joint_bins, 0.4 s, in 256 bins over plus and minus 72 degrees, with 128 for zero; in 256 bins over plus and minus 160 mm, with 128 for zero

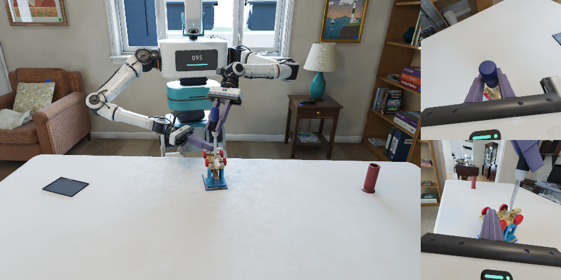R joints 38 50 -83 116 -50 -20 -80, 463 -13 129, 64 74 -20, 75 -66 0, 0. L joints 83 31 -82 108 -122 59 -140, 551 -26 252, 53 -48 -70, -68 -73 -1, 30. Torso joints 371. Base. Camera 1511 -280 642, -89 22 -40, 24 97 0

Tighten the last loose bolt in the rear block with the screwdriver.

128 128 128 128 128 128 128 1 128 127 128 127 128 128 128 1 128 128 128 128
